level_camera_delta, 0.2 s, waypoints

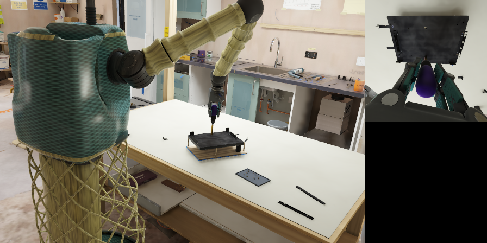R 203 572 1763, -2 98 21, -100 0 -9, 32. Base. Camera 800, 1 34 94, 100 -4 0

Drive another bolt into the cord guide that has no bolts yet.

R499499522484471496468 B500500500
